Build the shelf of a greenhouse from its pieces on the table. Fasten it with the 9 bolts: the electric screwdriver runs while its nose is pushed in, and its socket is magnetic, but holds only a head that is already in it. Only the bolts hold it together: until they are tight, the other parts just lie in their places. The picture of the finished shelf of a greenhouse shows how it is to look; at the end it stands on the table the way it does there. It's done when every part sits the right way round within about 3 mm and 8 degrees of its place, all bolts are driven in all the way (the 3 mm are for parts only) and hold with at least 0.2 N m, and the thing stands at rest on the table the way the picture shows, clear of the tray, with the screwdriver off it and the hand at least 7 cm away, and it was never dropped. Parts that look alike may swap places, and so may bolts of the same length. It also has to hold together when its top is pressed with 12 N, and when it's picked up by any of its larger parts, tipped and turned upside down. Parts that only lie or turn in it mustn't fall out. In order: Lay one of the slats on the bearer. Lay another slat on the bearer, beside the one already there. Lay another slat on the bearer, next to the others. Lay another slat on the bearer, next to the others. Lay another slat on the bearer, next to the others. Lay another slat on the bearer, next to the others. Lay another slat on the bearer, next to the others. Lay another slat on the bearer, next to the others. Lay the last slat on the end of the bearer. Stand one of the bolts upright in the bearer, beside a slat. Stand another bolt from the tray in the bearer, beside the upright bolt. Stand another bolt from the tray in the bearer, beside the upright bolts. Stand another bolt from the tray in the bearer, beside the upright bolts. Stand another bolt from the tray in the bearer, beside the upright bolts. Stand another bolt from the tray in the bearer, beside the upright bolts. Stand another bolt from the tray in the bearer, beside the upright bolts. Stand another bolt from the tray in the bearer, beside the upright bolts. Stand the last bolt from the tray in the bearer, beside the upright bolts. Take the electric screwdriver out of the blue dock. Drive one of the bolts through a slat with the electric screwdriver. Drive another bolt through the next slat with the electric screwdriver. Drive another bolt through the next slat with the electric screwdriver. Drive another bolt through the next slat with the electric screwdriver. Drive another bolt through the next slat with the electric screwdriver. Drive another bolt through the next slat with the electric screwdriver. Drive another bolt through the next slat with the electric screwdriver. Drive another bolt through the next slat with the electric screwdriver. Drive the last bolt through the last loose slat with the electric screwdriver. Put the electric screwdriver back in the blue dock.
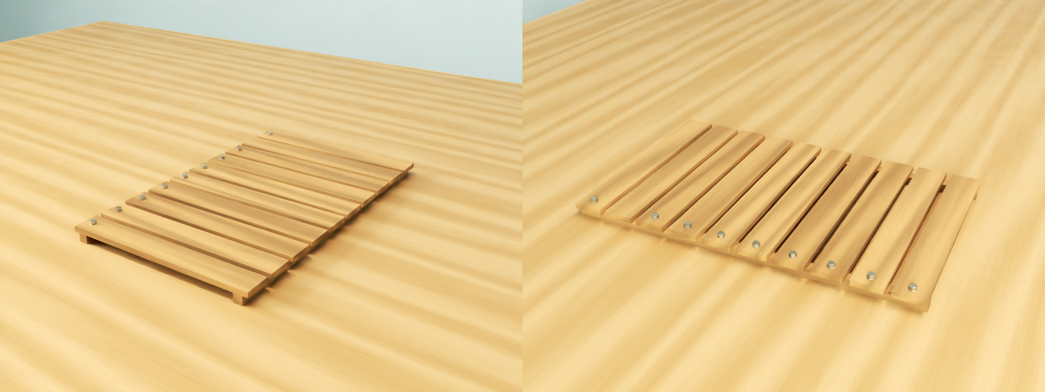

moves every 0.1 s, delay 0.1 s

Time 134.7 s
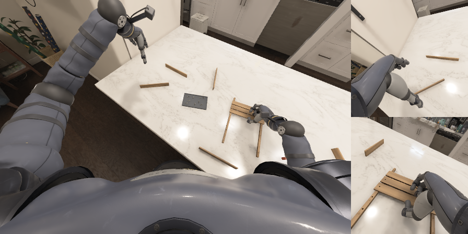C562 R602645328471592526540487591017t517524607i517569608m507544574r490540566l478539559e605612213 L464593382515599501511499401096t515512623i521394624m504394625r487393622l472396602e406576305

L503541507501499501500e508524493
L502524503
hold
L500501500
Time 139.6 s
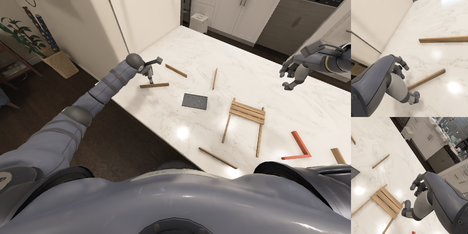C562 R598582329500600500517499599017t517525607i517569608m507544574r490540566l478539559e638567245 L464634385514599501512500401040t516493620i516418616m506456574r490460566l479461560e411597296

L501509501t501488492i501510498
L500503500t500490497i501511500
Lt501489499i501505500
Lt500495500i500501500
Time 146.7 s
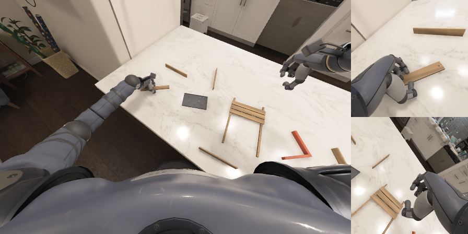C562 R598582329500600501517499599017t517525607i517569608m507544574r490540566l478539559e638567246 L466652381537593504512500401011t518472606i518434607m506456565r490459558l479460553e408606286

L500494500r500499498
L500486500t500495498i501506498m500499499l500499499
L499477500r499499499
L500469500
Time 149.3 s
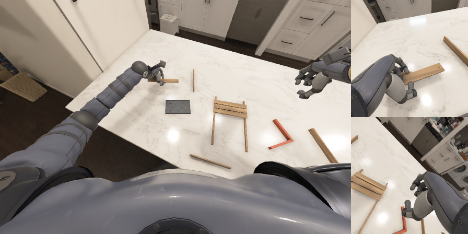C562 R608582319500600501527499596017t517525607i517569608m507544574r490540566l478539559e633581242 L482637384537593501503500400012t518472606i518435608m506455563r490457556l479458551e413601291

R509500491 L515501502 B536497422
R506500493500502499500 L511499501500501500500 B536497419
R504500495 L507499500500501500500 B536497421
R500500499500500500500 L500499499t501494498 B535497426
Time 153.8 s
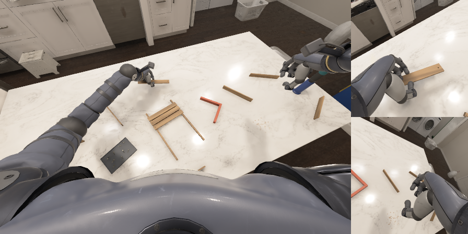C562 R598582329500600500518500598017t517525607i517569608m507544574r490540566l478539559e638566245 L467637381537593504513500401011t518471606i517435608m506455563r490457556l479458551e406602288

hold
hold
L500499499500501500500
L501497497500504500500
L504495491500510500500
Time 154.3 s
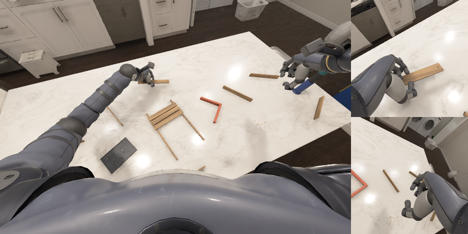C562 R598582329500600500518500598017t517525607i517569608m507544574r490540566l478539559e638566245 L467637380537593503510500401011t518471606i517435608m506455563r490457556l479458551e405601288

L507495484499519500500
L511496476499530500500
L515498470499540500500
L518499466498545500500
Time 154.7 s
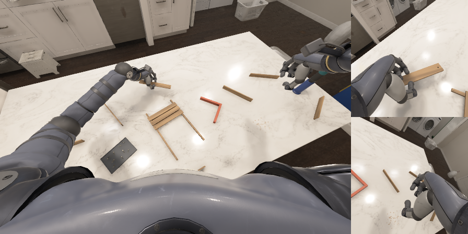C562 R598582329500600500518500598017t517525607i517569608m507544574r490540566l478539559e638566245 L471635372536593491478499402011t518471606i517435608m506455563r490457556l479458551e401599288

L518499465498546500500t500495498
L520500463498546500500t500494498i501506498
L520501462499545500500
L521500461499546501500
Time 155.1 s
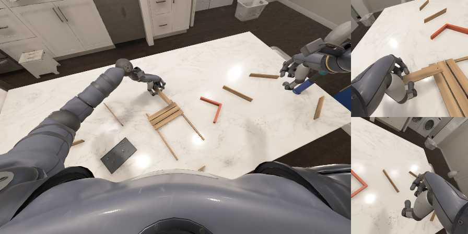C562 R598582329500600500518500598017t517525607i517569608m507544574r490540566l478539559e638566245 L479635354518593468418496443011t518471607i517435608m506455563r490457556l479458551e404595293

L521500459499549501500
L521499458499549501500
L520499458499547502500
L519499460499546502500
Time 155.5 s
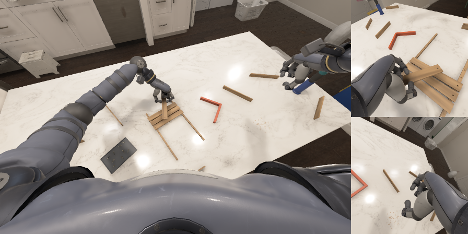C562 R598582329501600500518500598017t517525607i517569608m507544574r490540566l478539559e638566245 L485635339495593463400495500011t518471607i517435608m506455563r490457556l479458551e412595298

L519500460500546502500
L518502462500543501500
L517503465500539501500e528491513
L513507472500532501500e520485514
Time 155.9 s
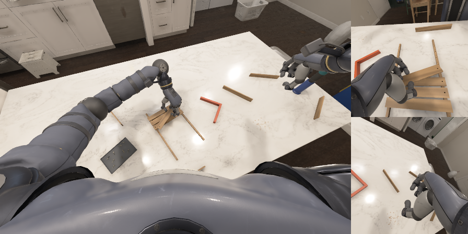C562 R598582329501600500518500598017t517525607i517569608m507544574r490540566l478539559e638566245 L492636323473593474420493560011t518471607i517435608m506455563r490457556l479458551e425594304

L508511480500523501500e514487511
L504515488500513501500
L501515495
L500513499
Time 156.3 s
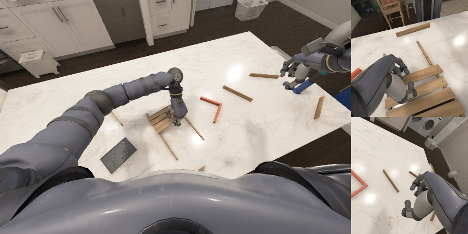C562 R598582329500600500518500598017t517525607i517569608m507544574r490540566l478539559e638566245 L495640316465592484441491581011t518471607i517435608m506455563r490457556l479458551e432589309

L500509500
hold
hold
L500500500
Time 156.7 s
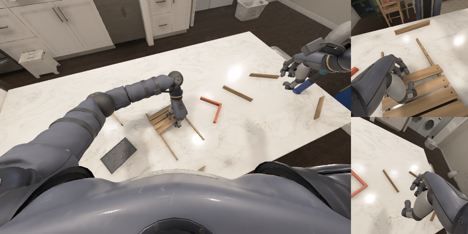C562 R598582329500600500518500598017t517525607i517569608m507544574r490540566l478539559e638566245 L495643316465592484441491580011t518471607i517435608m506455563r490457556l479458551e433591308

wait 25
L500502499500501500500
L500505499
L500507500
L501507501
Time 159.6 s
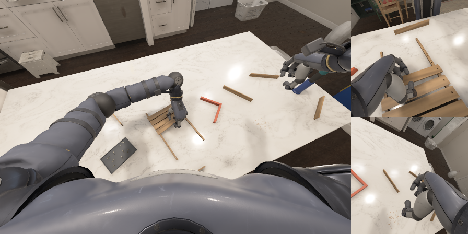C562 R598582329500600500518500598017t517525607i517569608m507544574r490540566l478539559e638566245 L495645316465592484442491581011t518471607i517435608m506455563r490457556l479458551e434592307

L501507500
L500506500
L500504500
Le501497501
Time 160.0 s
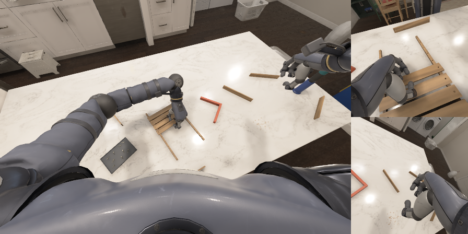C562 R598582329500600500518500598017t517525607i517569608m507544574r490540566l478539559e638566245 L495648316465592484442491581011t518471607i518435608m506455563r490457556l479458551e434592307

hold
hold
Lt500494497
hold
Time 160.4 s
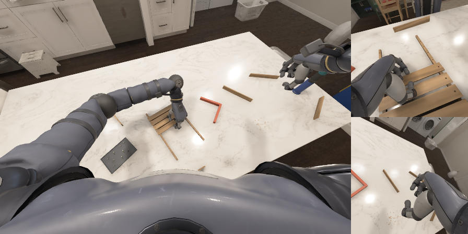C562 R598582329500600500518500598017t517525607i517569608m507544574r490540566l478539559e638566245 L496648316465592484442491581011t518471607i518435608m506455563r490457556l479458551e434592307

hold
hold
hold
hold
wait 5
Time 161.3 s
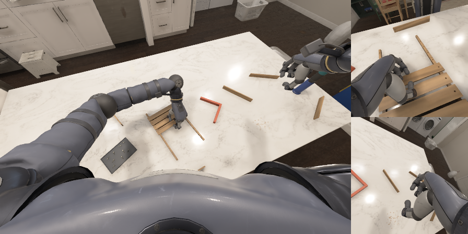C562 R598582329500600500518500598017t517525607i517569608m507544574r490540566l478539559e638566245 L496648316465592484442491581011t518471606i518435608m506455563r490457556l479458551e434592307

L500500500
hold
hold
L500500500
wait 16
L500500499502500501500
L500500498504500503500t500495498i501505498
L500499498t500498499i500502499
Lt500501500i500499500
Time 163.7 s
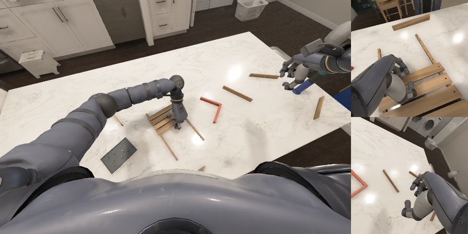C562 R598582329500600500518500598017t517525607i517569608m507544574r490540566l479539559e638566245 L496648316462592488442487580011t518471606i518435608m506455563r490457556l479458551e434592307

Lt500502500i500498500
Lt500504500i500496500
Lt500504500i500496500m500501503r500501502l500501501
Li499497500m500501507r500500504l500502505
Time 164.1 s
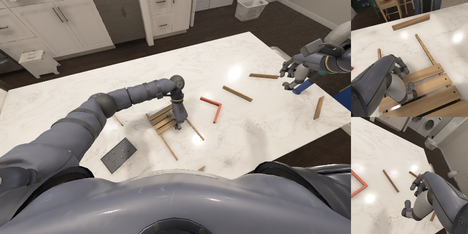C562 R598582329500600500518500598017t517525607i517569608m507544574r490540566l478539559e638566245 L496648316462592488442487580015t518474606i517432608m506455563r490457556l479459551e434592307

Lm500502507r500501504l500501504
L500500500501500500500m500500506l500501503
L501500501502500501500t499500500m500500505r500503504l500500502
L501500503504500503500r500502504
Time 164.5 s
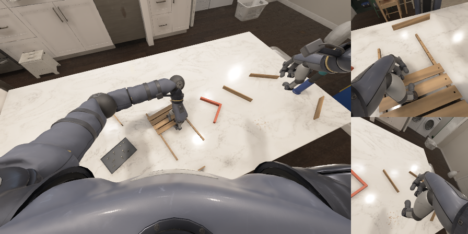C562 R598582329500600500518500598017t517525607i517569608m507544574r490540566l478539559e638566245 L496648316462592488442486580017t518476606i517430608m506457571r490458561l478460555e434592307

L501500503r500501504l500500502
L500500502m500500501
L498500501r500500502l501500502
hold
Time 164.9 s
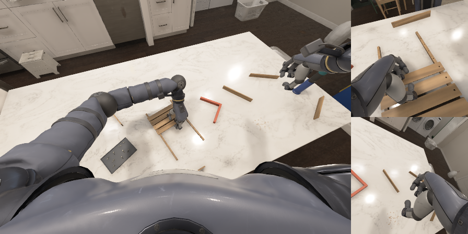C562 R598582329500600500518500598017t517525607i517569608m507544574r490540566l478539559e638566245 L496648317460591491442482580017t517476606i517430608m506457574r490460565l478460558e435591308

L499500501
Ll500500501
hold
L499500500
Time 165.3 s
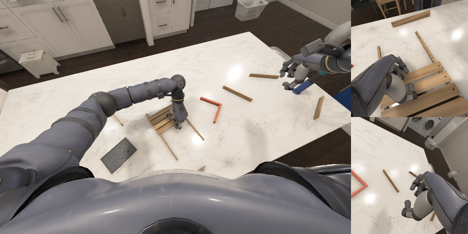C562 R598582329500600500518500598017t517525607i517569608m507544574r490540566l478539559e638566245 L495648317460591491442482580017t517476606i517430608m506457574r490460566l479460559e435591308

L500499499
L500497498
L500492497498500499500
L498489498497500498500
L498492499497500498500
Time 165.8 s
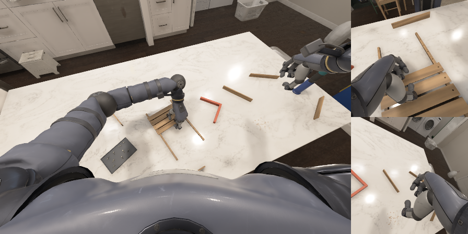C562 R598582329500600500518500598017t517525607i517569608m507544574r490540566l478539559e638566245 L495647317460591490442483580017t517476606i517430608m506457574r490460566l479460559e434591308

hold
hold
hold
hold
hold
